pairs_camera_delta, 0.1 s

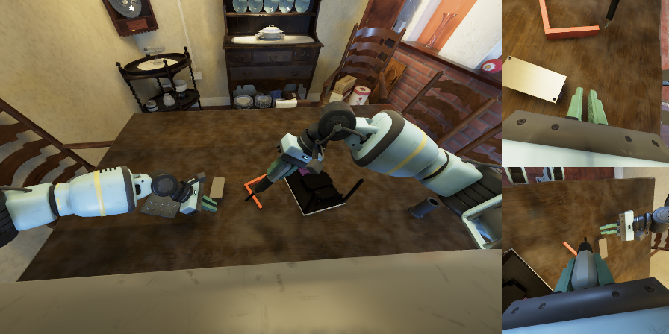R 74 19 491, -53 58 63, -85 -30 -44, 33. L -142 149 629, 58 50 64, 10 74 -66, 12. Base. Camera 629, 0 -64 -77

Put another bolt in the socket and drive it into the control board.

R: position x=+29 y=-21 z=+9 rotation rx=+0.5 ry=+2.8 rz=-2.3 grip=-10 | L: position x=-52 y=-8 z=+10 rotation rx=-1.7 ry=-9.5 rz=+5.0 grip=-2 | base forward=+0 left=+0 turn_left=+0.0
